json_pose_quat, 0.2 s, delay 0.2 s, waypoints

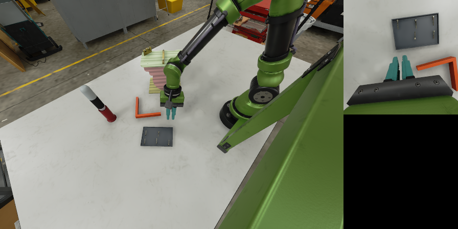R 224 265 825, -16 24 -96, 69 72 7, 12. Camera 28 452 1291, 36 -36 -86, -71 -71 0
{"arm": {"position": [0.224, 0.265, 0.825], "rotation": [0.119, -0.362, -0.921, -0.085], "gripper": 0.012}}

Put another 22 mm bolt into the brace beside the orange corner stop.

{"arm": {"position": [0.222, 0.299, 0.826], "rotation": [0.233, -0.382, -0.884, -0.135]}}
